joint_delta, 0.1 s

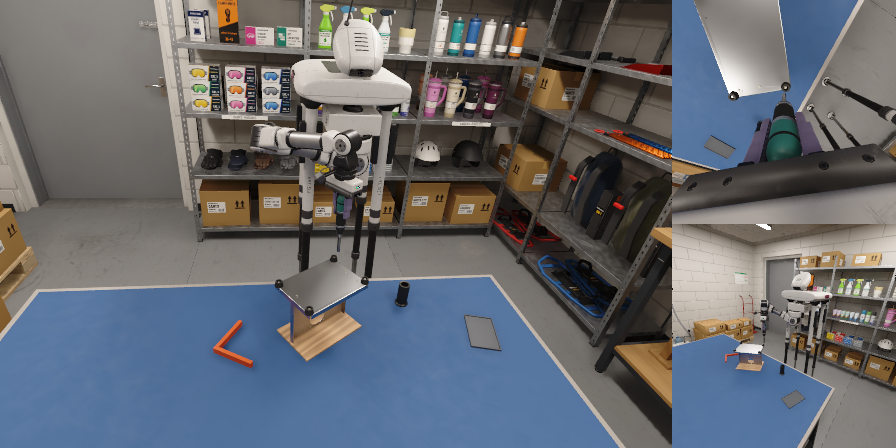R joints 79 105 -67 121 -65 101 100, 597 -95 1132, 0 0 -100, -80 -60 0, 32. Torso joints 688. Base. Camera 1636 -299 1700, -85 16 -50, 14 99 7

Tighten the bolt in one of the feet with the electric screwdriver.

R514493504515499501435470 T501 B500500500
